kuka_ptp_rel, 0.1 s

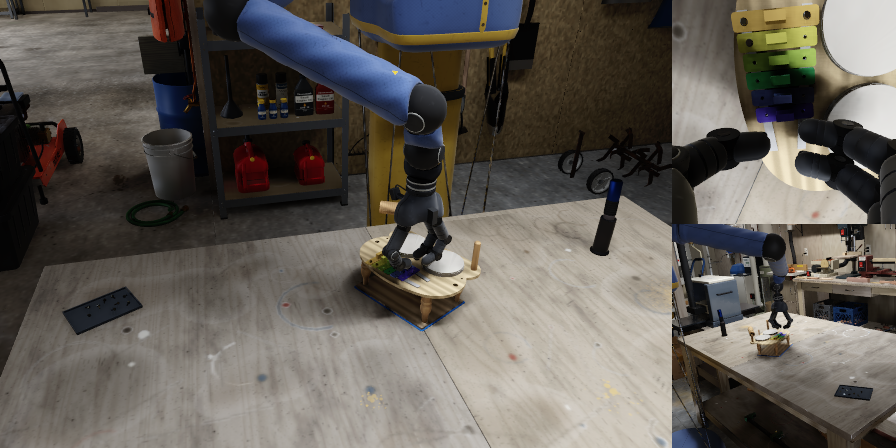R joints 67 48 -94 99 -71 -19 29, 687 -310 128, 0 0 -100, -33 94 0, 21, tips 0 -23 159, 15 21 160, -15 21 160. Torso joints 944. Base. Camera 1607 -702 793, -84 20 -50, 23 97 0

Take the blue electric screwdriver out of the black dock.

PTP_REL {A1 0.58, A2 0.32, A3 0.40, A4 0.84, A5 -0.97, A6 0.31, A7 0.66}
GRIP(23.0)
SET_thumb({thumb_x 0.0, thumb_y 1.0, thumb_z 0.0})
